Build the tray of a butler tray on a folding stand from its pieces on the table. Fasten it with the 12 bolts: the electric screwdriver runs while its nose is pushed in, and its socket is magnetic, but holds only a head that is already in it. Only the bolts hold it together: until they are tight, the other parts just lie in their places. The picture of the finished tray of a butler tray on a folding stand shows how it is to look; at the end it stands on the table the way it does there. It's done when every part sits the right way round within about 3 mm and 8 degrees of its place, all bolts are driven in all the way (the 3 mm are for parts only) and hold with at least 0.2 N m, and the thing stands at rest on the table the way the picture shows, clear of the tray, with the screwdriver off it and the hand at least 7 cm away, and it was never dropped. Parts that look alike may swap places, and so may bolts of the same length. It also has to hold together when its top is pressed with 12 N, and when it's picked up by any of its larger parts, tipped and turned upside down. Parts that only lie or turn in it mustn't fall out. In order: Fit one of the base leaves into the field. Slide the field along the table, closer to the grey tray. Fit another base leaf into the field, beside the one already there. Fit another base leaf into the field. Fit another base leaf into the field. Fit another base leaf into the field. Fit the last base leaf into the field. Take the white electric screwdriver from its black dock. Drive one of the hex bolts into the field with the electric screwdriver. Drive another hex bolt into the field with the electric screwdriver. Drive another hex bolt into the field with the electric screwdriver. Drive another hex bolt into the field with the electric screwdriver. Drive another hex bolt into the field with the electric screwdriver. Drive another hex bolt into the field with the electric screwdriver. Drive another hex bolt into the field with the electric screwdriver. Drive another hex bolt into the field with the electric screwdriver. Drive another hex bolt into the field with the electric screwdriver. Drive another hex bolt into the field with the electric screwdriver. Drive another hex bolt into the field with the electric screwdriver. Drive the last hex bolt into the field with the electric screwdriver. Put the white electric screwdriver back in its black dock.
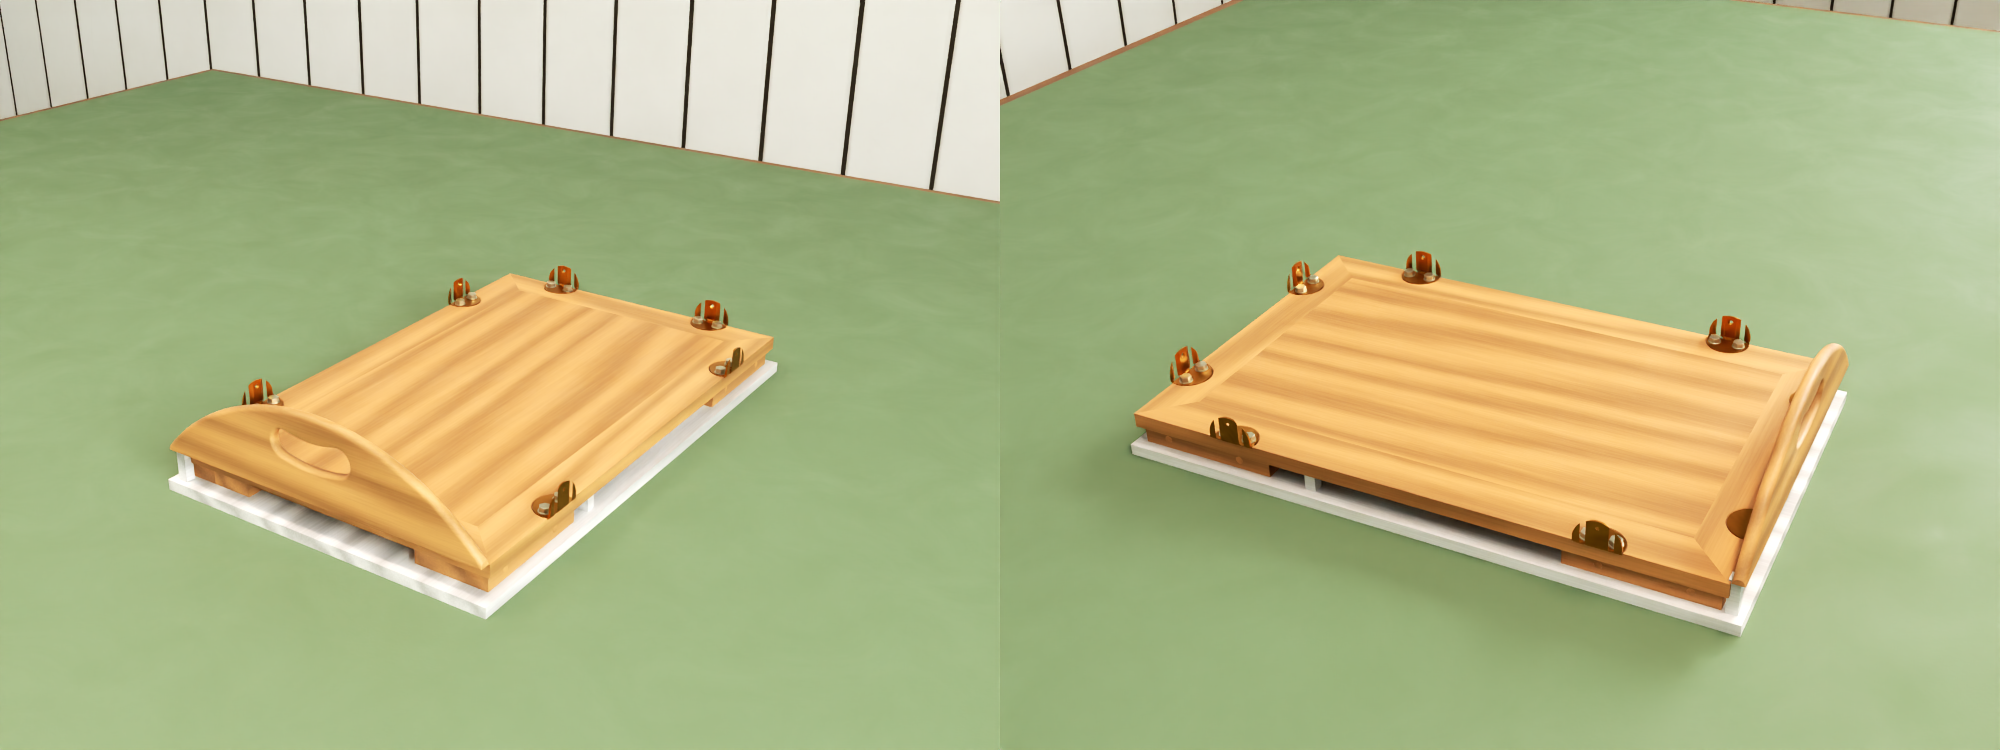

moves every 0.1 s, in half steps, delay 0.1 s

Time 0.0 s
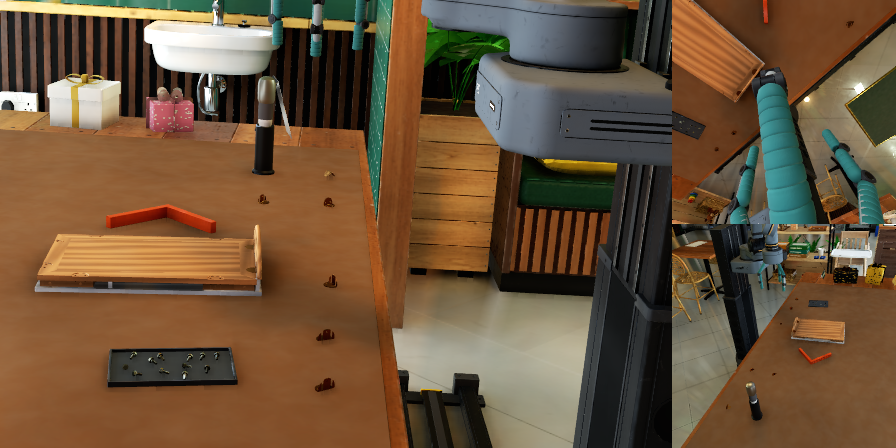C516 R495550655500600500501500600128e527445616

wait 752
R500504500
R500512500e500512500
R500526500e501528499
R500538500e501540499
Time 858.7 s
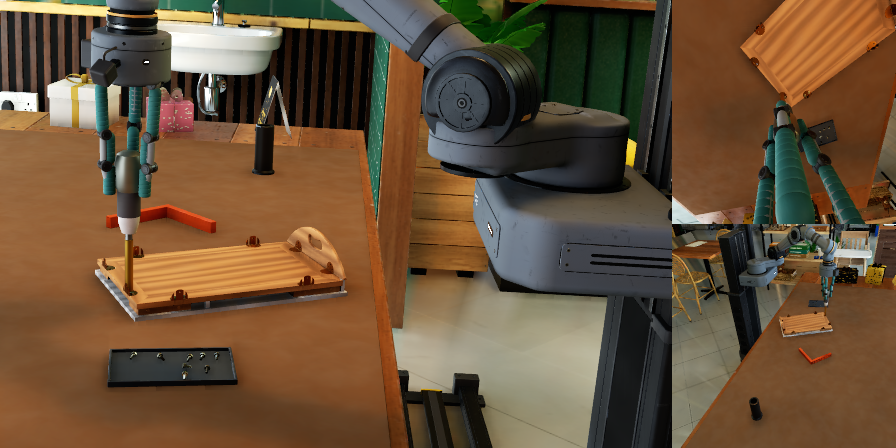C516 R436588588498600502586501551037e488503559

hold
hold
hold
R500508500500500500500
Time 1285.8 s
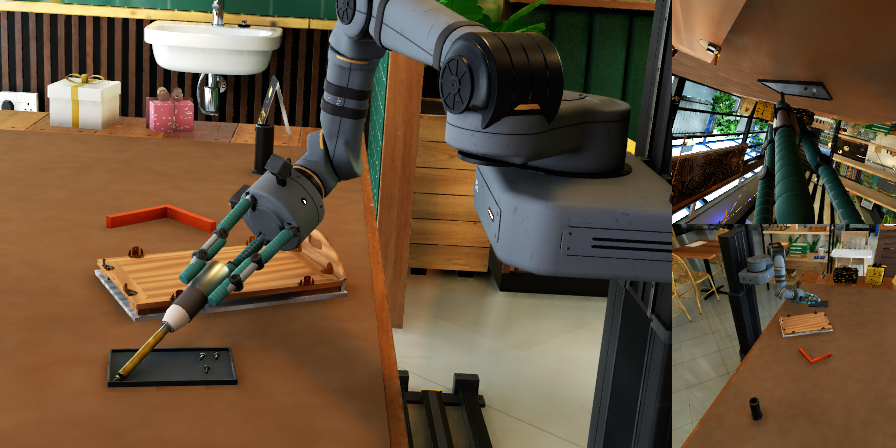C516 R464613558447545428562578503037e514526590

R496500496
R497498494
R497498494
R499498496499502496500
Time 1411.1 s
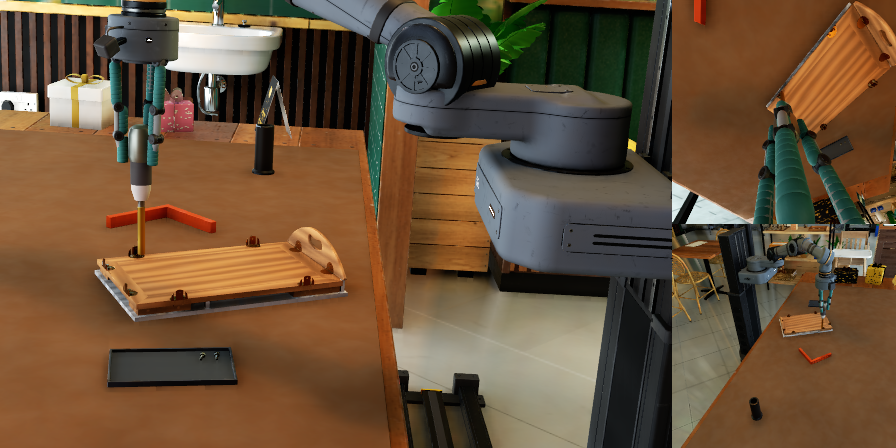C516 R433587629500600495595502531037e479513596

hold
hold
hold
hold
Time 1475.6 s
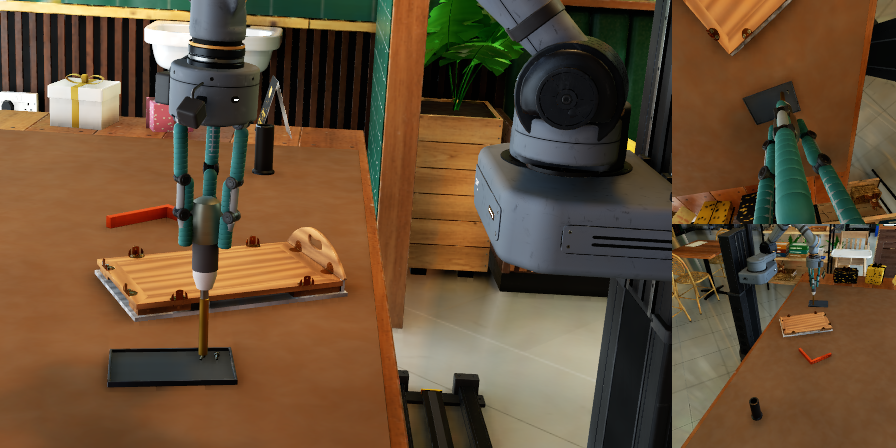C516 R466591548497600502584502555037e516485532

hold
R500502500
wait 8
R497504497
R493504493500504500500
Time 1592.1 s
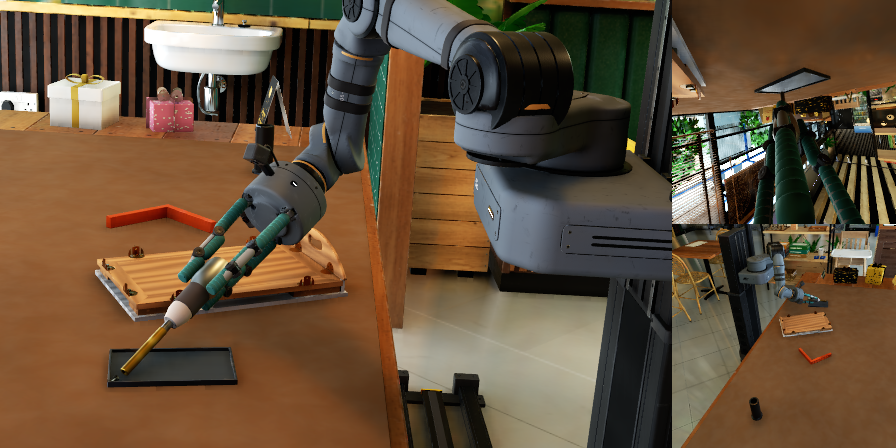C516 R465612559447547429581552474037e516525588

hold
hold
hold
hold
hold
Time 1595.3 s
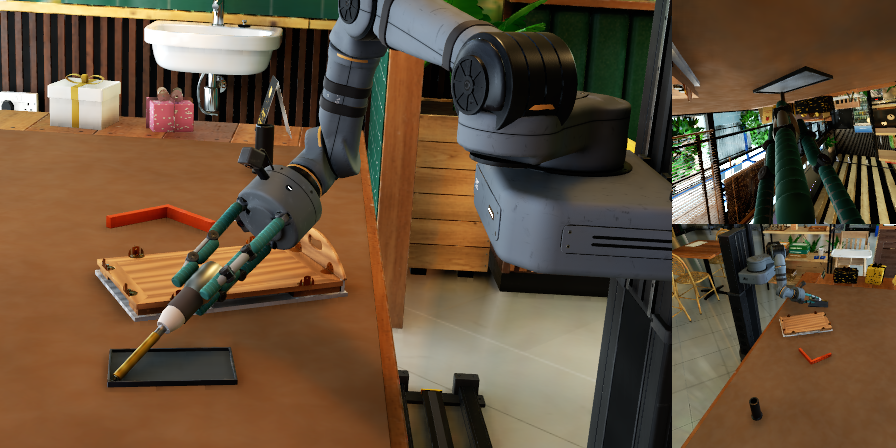C516 R463613556447546429581552473037e515525586

R501500501489510483500
R500500500491508484500
R500500500499502496500
R501500499505494509500
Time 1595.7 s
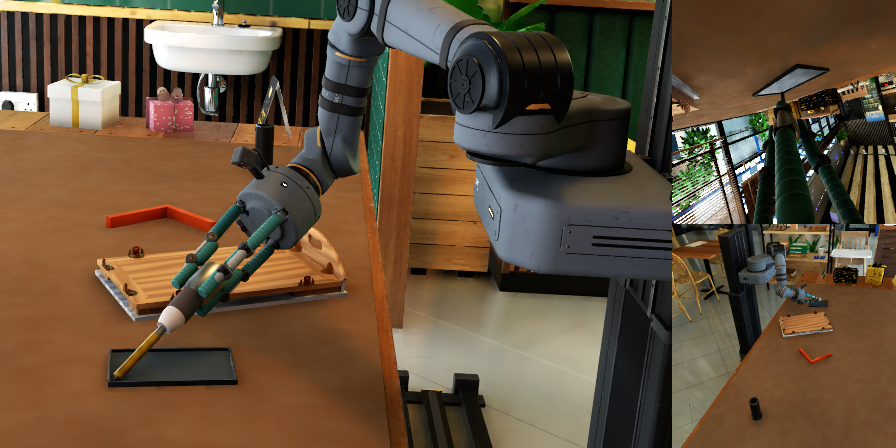C516 R463613556447547429584541465037e514525587

R501500499512490516500
R501500499515488519500
R500500500515486519500
R499500499514488517500
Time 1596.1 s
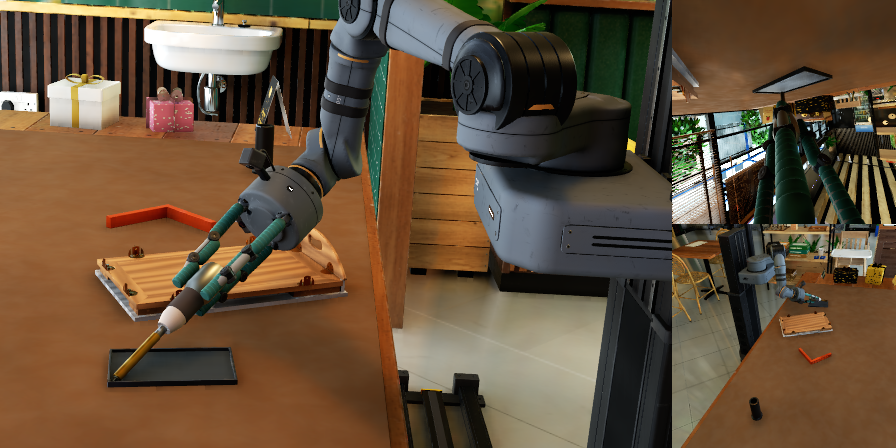C516 R464613556447546429580554475037e515525587

R500500500505496506500
R503500500495504491500
R503498503493504490500
R504494507
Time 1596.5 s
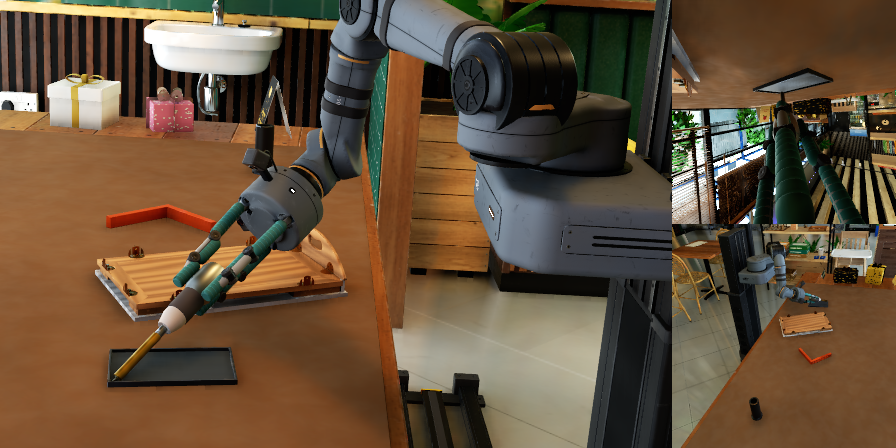C516 R464613556447546429580556477037e515526587

R507490510
R511488514
R512492522
R513496526
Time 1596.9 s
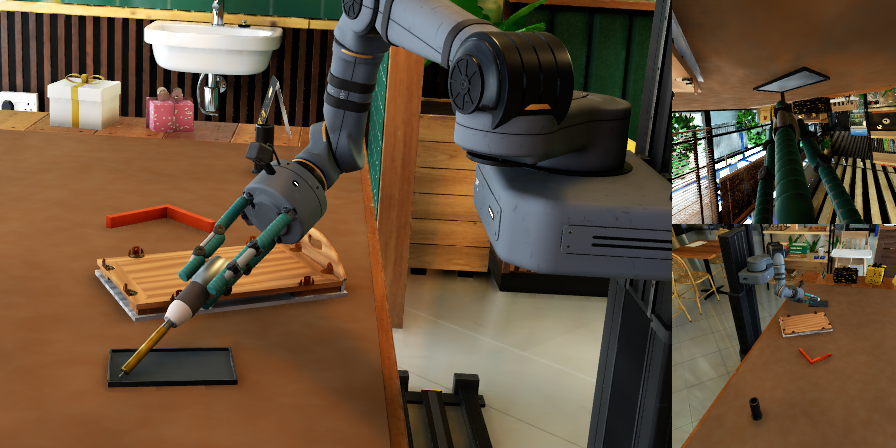C516 R466611559447547429580555477037e516524588

R509500519
hold
hold
hold
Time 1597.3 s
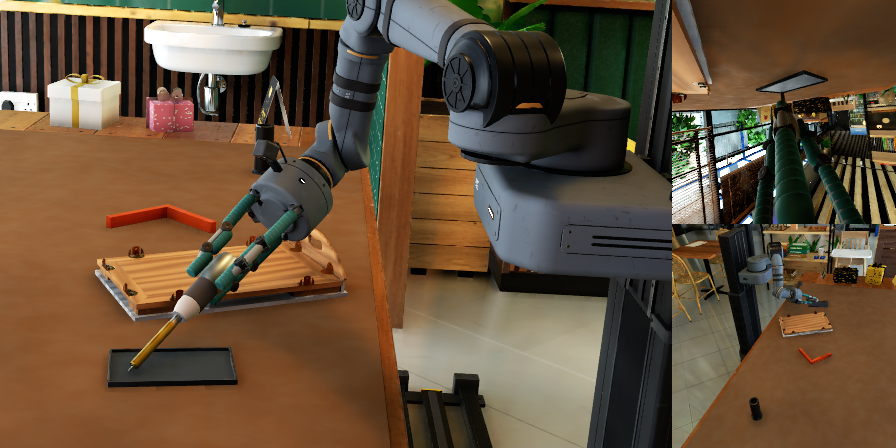C516 R467612562447547429580555477037e517525590

hold
hold
hold
hold
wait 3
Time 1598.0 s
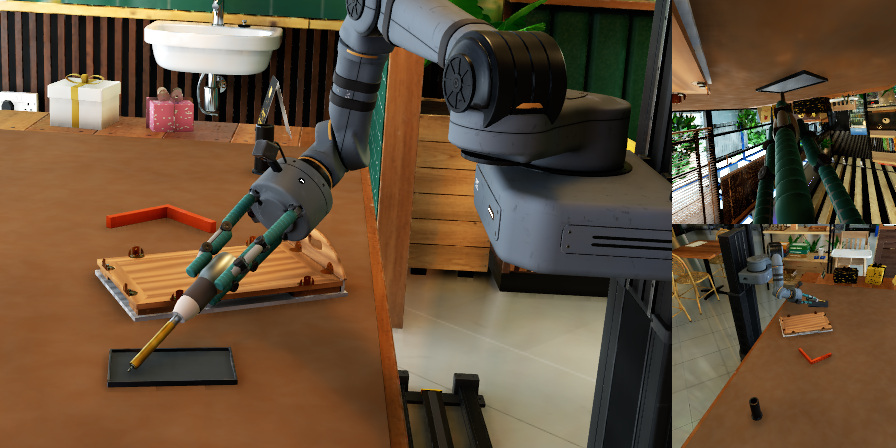C516 R467611562447547429580555477037e517525590

hold
hold
hold
hold
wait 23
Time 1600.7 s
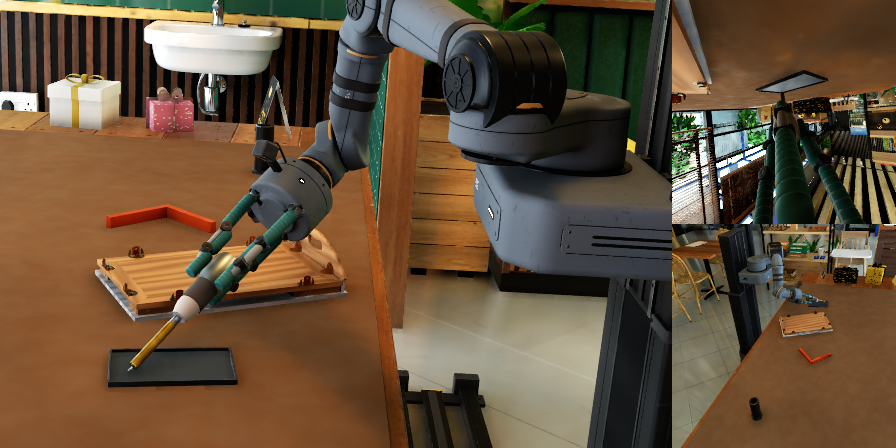C516 R467611562447547429580555477037e517525590

hold
hold
hold
hold
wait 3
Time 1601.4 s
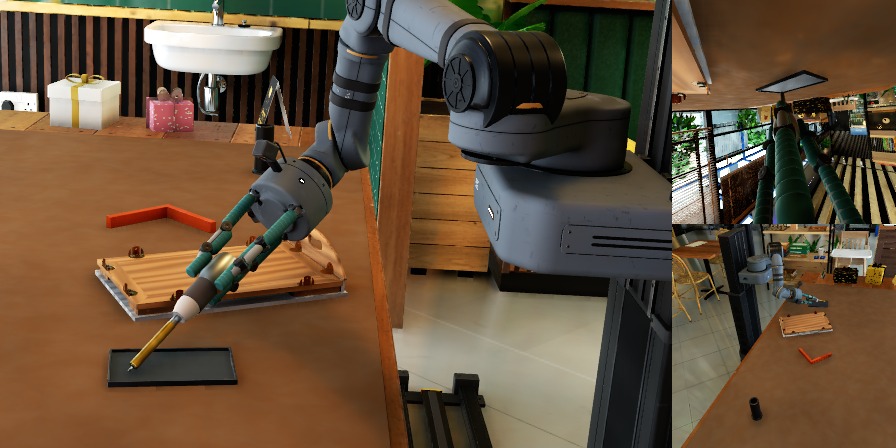C516 R467611562447547429580555477037e517525590

hold
hold
hold
hold
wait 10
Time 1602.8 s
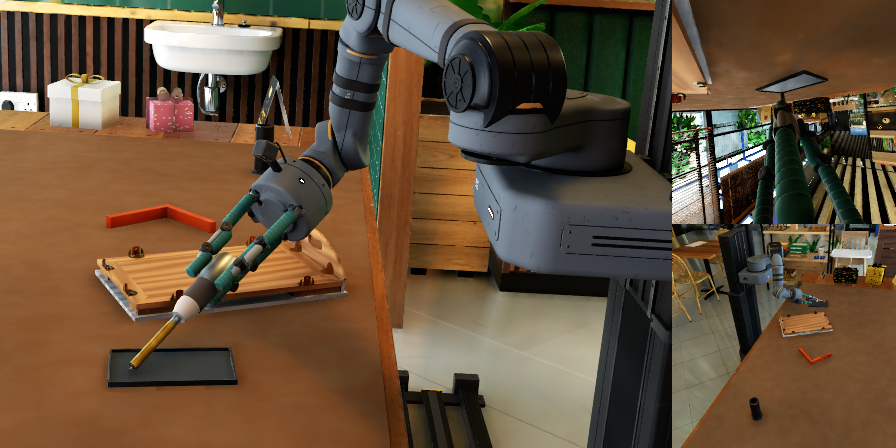C516 R467611562447547429580555477037e517525590

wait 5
R501496501
R503488509501500499500
R504476519504502496500
R506460533510500493500e512452483
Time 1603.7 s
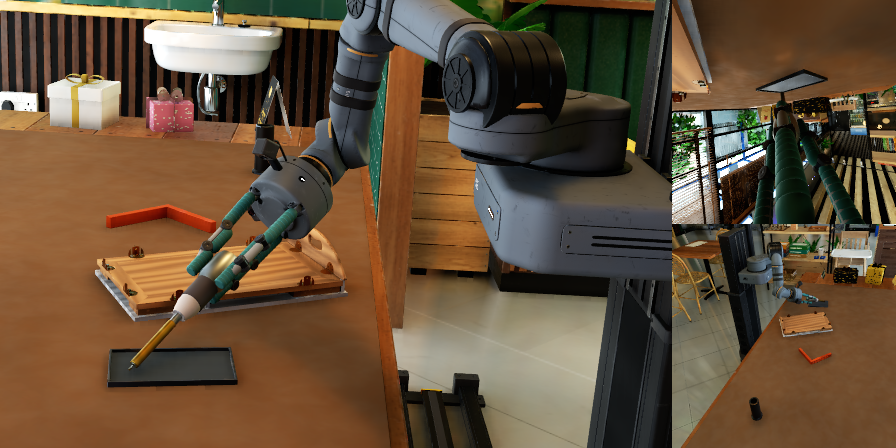C516 R467611563448547429580555477037e517523590

R507444545514500489500
R505432555520500486500
R504430560522500485500
R506438565523500484500
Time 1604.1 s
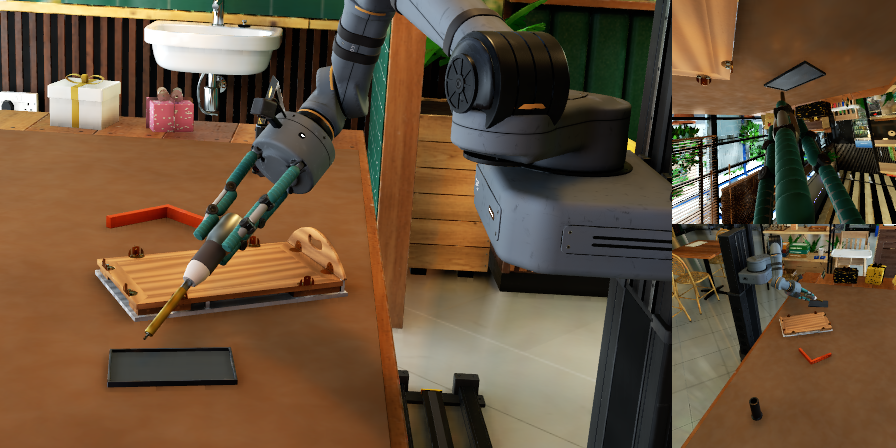C516 R469599572452559436585550483037e519510585

R508448570525500482500
R506456571527500482500
R505464569527500482500
R502466567527500482500
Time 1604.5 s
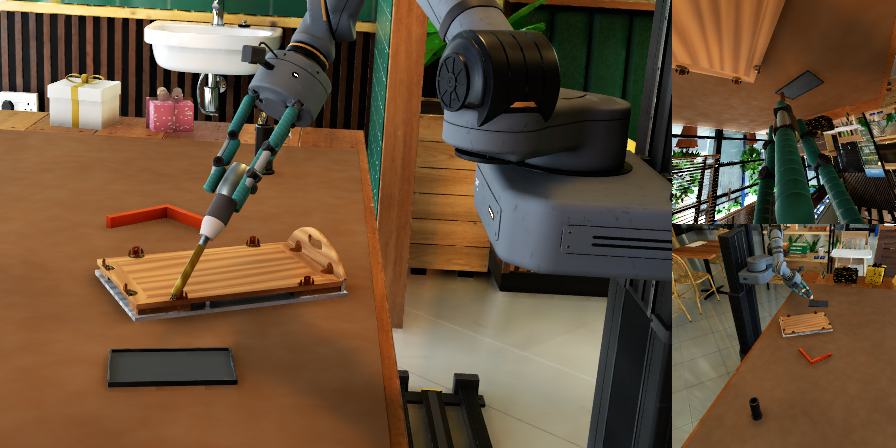C516 R470588587461577449591540492037e519497580

R501466565527500482500
R501470565526500484500
R502478567526500484500e485496495
R504486568526500484500
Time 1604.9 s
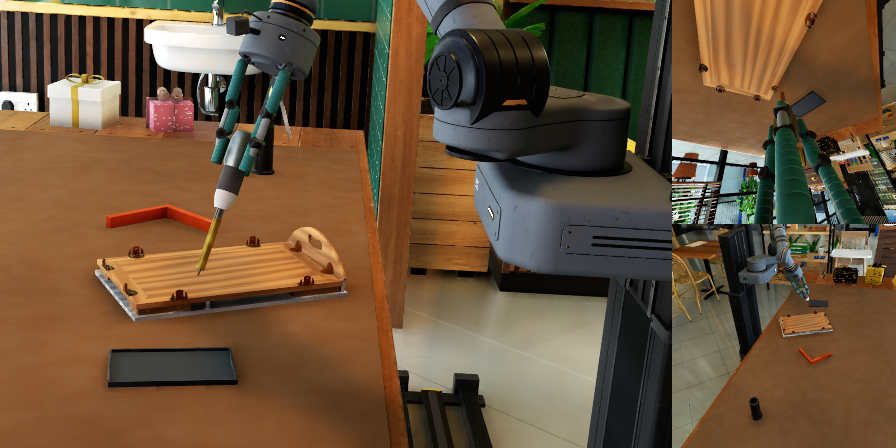C516 R471581601473590467596528499037e516492578

R502490569523500484500
R505492569523500484500
R506498571525500485500
R505500569523500487500
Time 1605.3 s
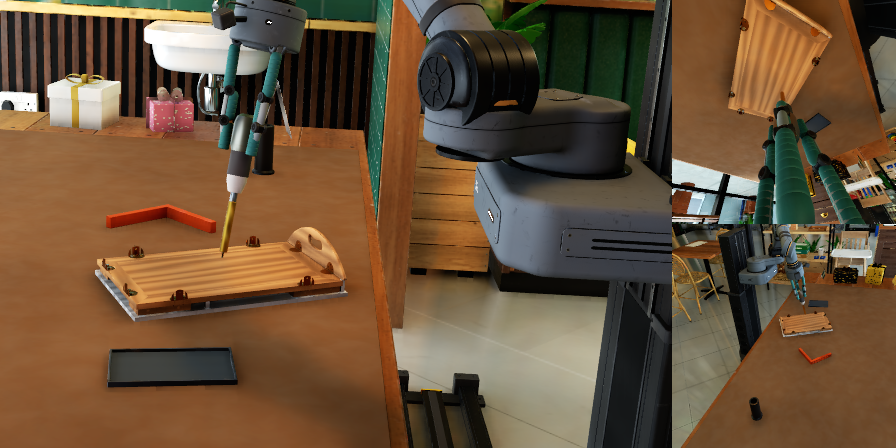C516 R471579616486598484599514503037e511493579

R505500569522500488500
R509502577517500489500
R514504580512500492500
R516504578506500497500
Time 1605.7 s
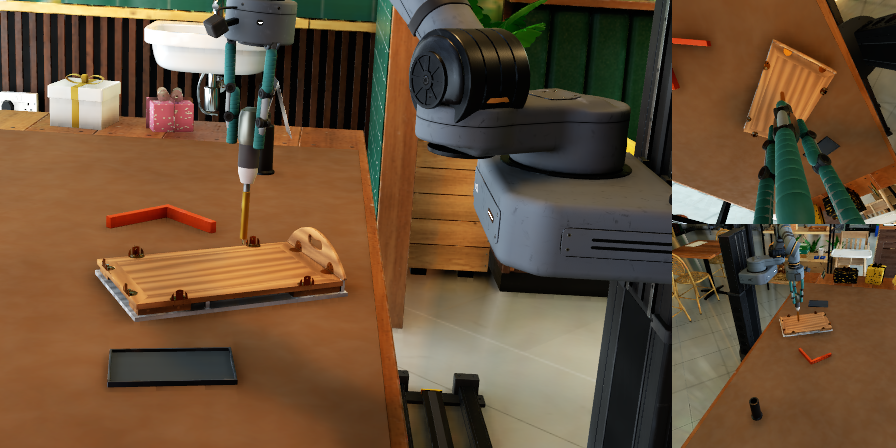C516 R473579632497600499600504505037e507495583

R516502570
R513502551503500500500
R508500531
R501498513
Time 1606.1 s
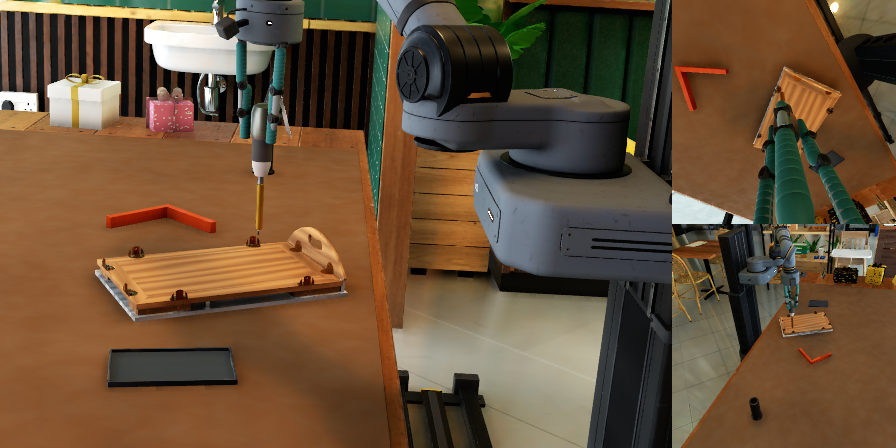C516 R476580647498600502600502505037e506498594

hold
R501498499
hold
hold
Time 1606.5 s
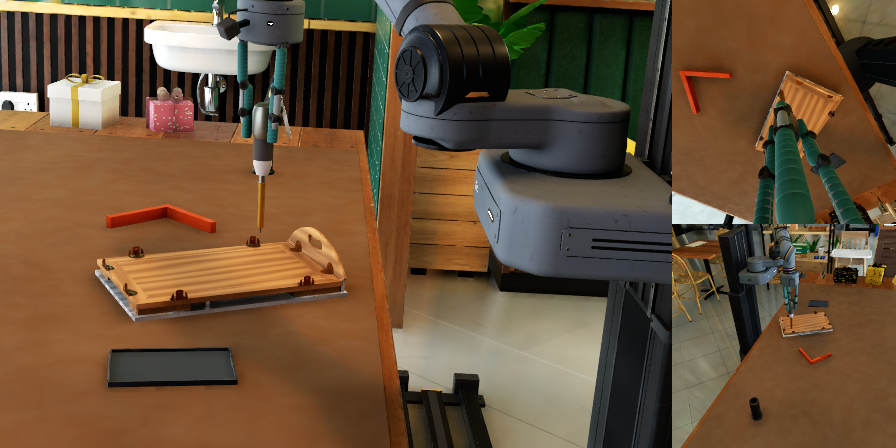C516 R476580649498600503600501505037e506499595

R500498500
hold
hold
hold
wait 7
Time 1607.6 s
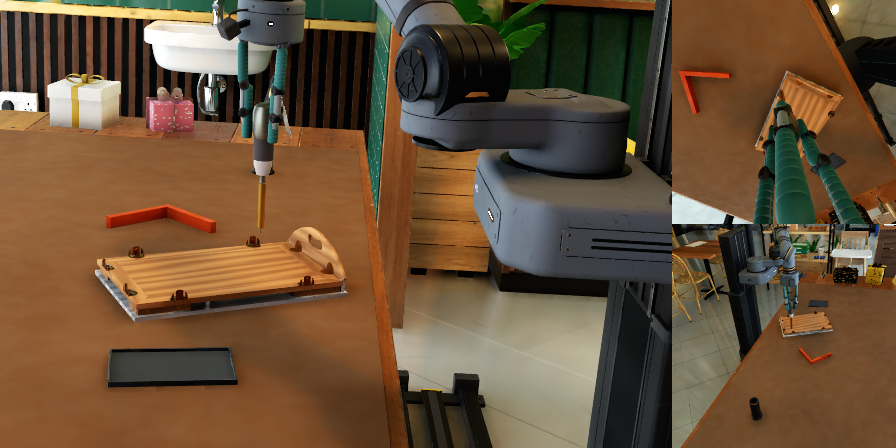C516 R476580649498600503600502505037e506499595

hold
hold
hold
hold
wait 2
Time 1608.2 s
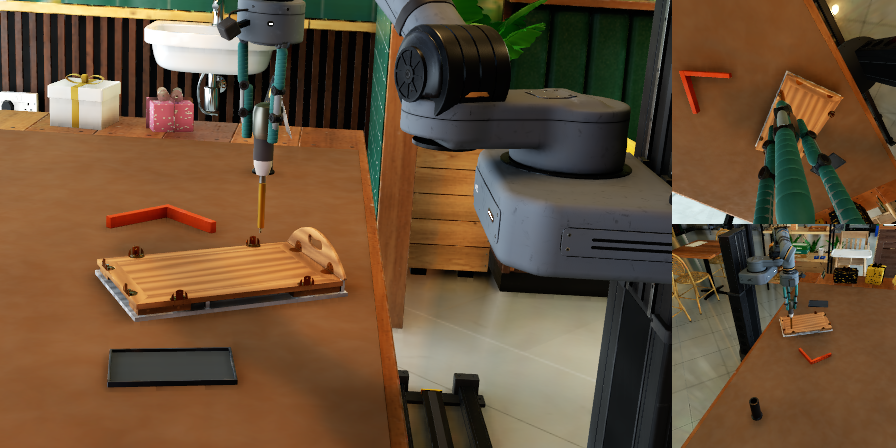C516 R476580649498600503600502505037e506499595

hold
hold
hold
hold
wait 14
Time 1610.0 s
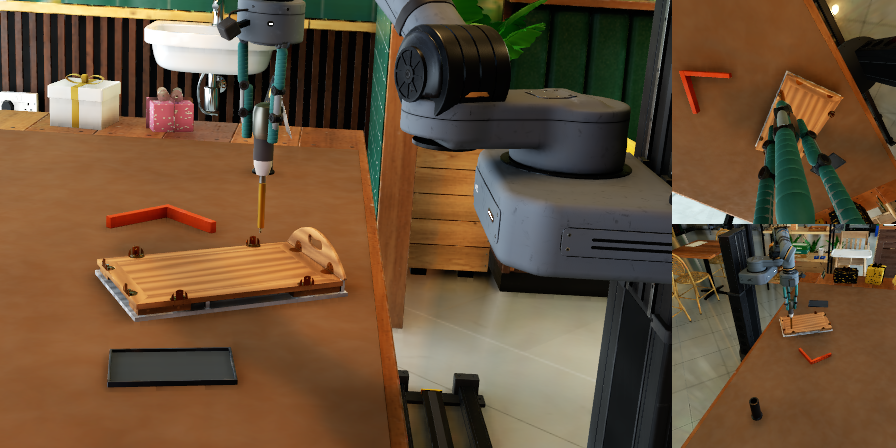C516 R476580649498600503600502505037e506499595

hold
hold
hold
hold
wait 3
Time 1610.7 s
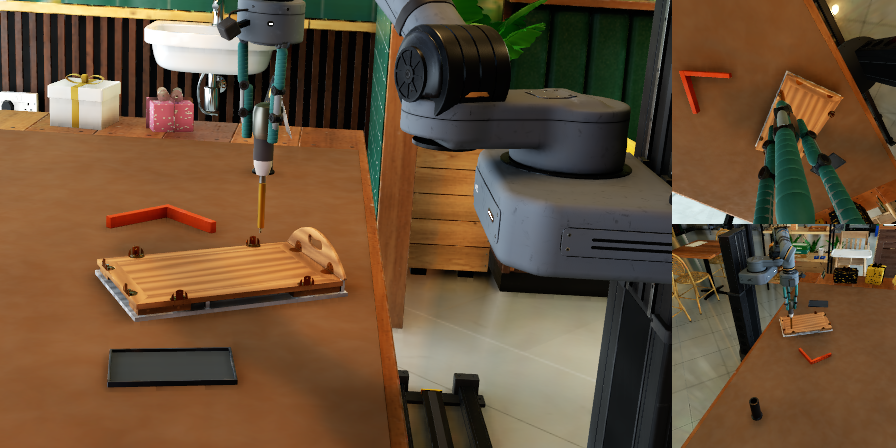C516 R476580649498600503600502505037e506499595

hold
hold
hold
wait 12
R499500499
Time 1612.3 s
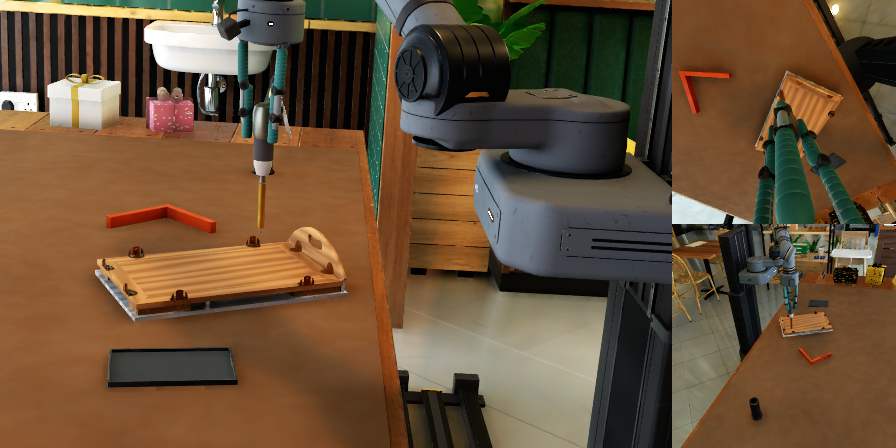C516 R476580649498600503600502505037e506499595

R500504497
R499508496e500510494
R499508496
R499508496
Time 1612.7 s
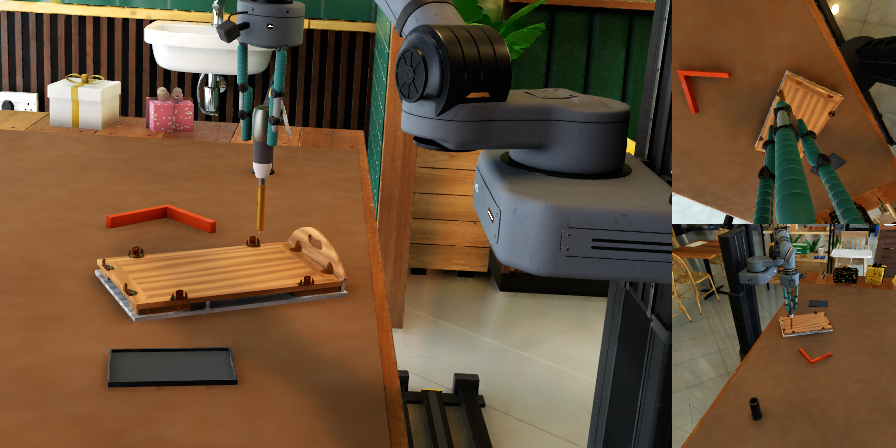C516 R476581648498600503600502505037e505500595

R500508500
R500508503
R500506503
R499504501
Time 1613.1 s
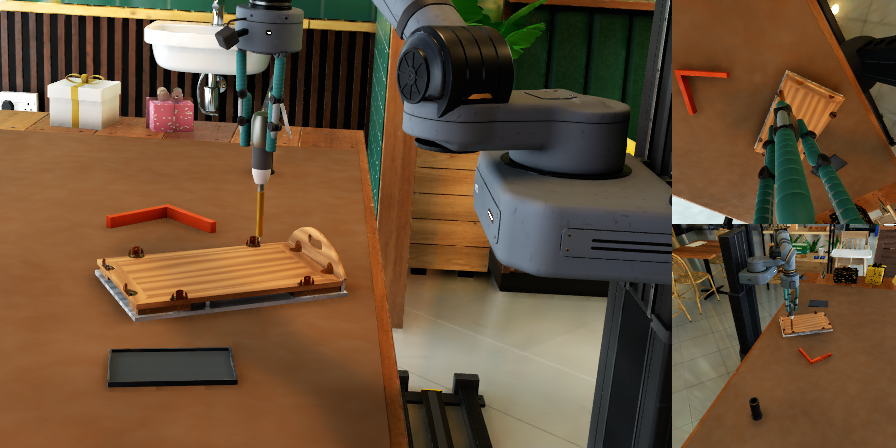C516 R476584648498600503600501505037e505501595

R500504500
R499504501
R500504500
R500504500
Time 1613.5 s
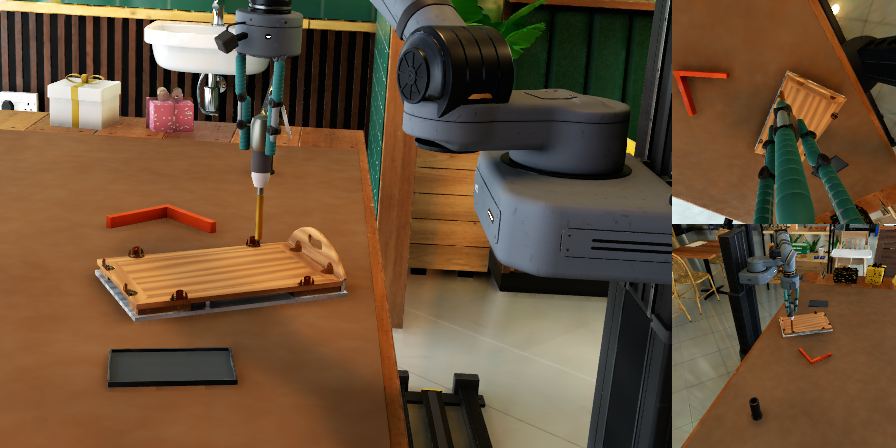C516 R476585648498600503600501505037e505502595

R500504500
R499504499
R499502499
R499502499
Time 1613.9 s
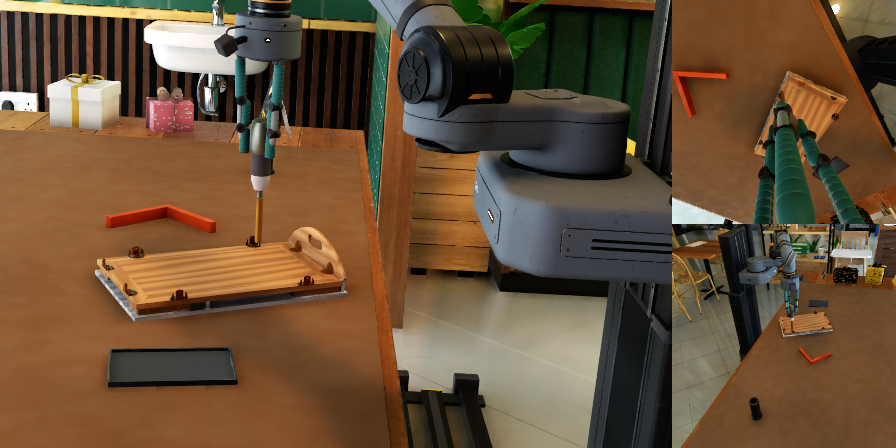C516 R476586648498600503600501505037e505503595

hold
R500502500
R500504500
R500506500
R499508499
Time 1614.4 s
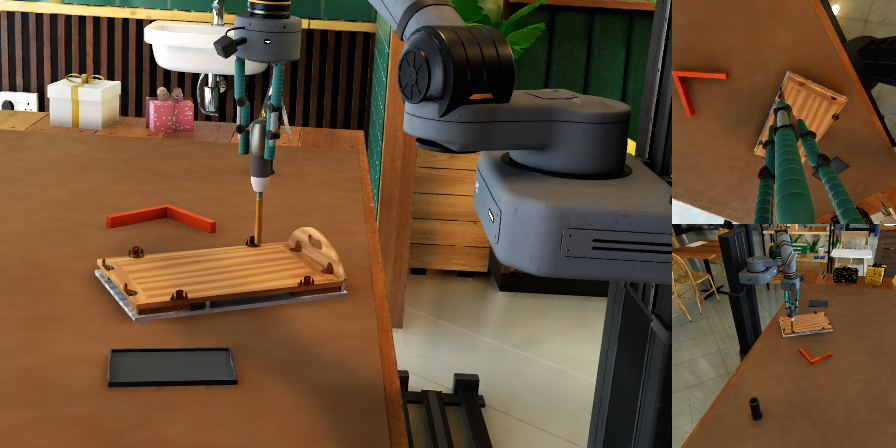C516 R476587648499600503600501505037e505503595

R499508499
R499508499
R500510500
hold
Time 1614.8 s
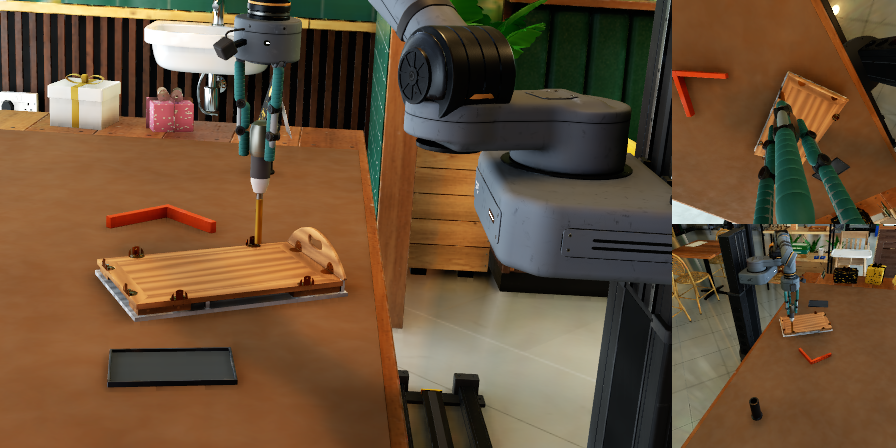C516 R476587648499600503600501505037e505503595

R500508500
hold
hold
R500510500
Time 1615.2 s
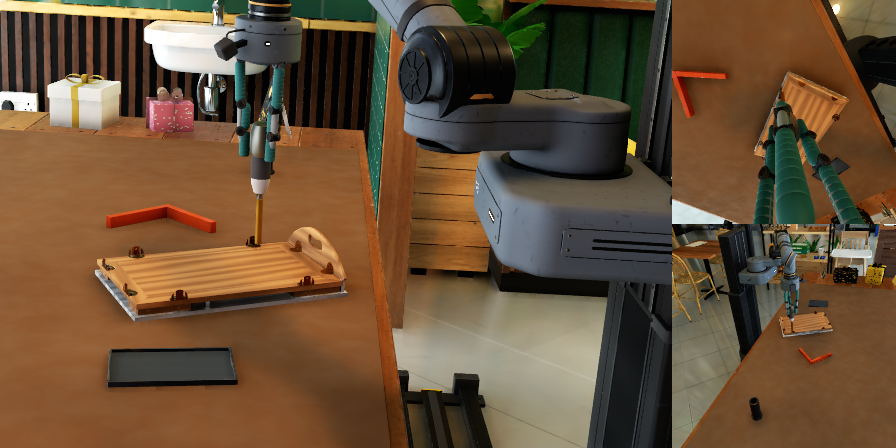C516 R476587648498600503600502505037e505503595

hold
R500510500
hold
R499510501
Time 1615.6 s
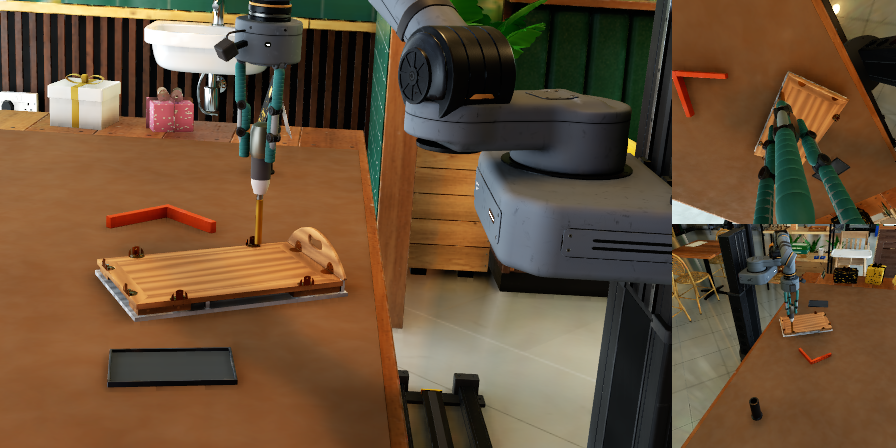C516 R476588648498600503600502505037e505503595

R497510500
R500510500
R500510500
R500510500
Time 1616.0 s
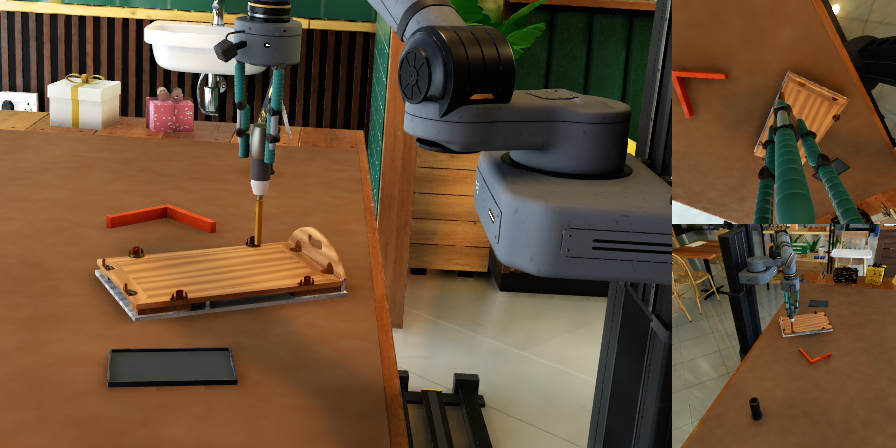C516 R476588648498600503600502505037e505503596

hold
hold
hold
hold
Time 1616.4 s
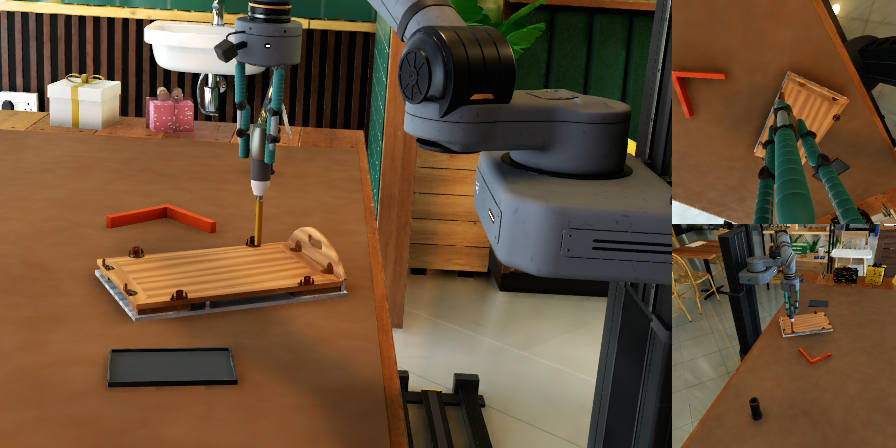C516 R476588648498600503600502505037e505503595

hold
hold
hold
hold
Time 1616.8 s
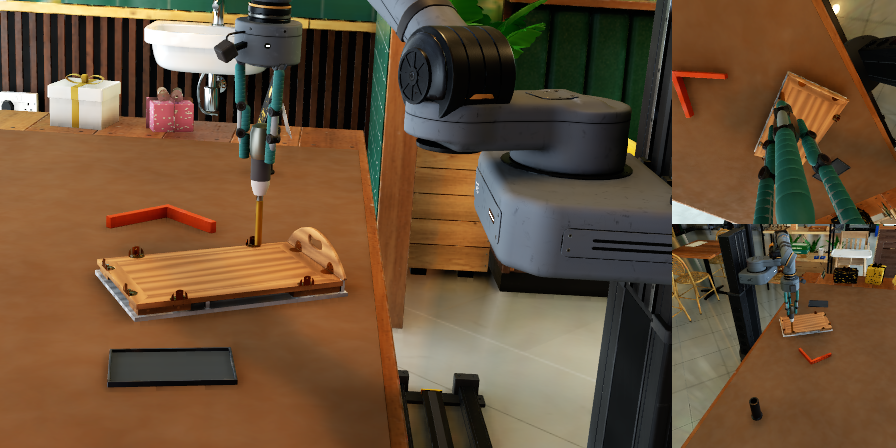C516 R476588648498600503600502505037e505503595

hold
hold
hold
hold
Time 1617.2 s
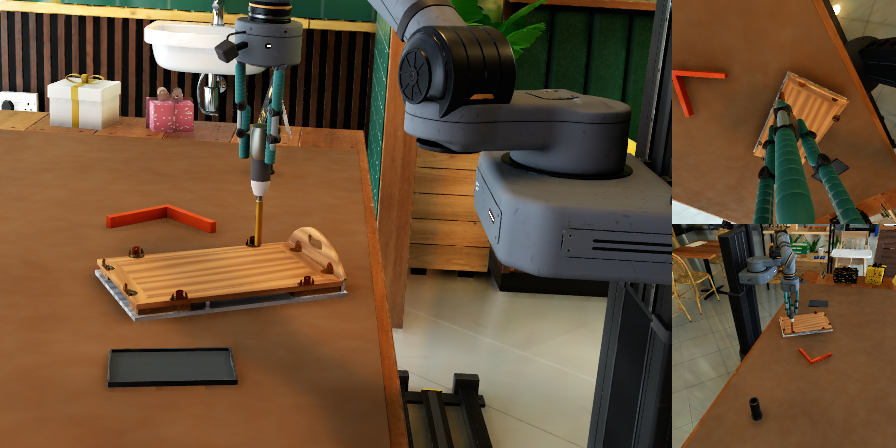C516 R476588648498600503600502506037e505503596

hold
hold
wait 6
R499502501
R499494501
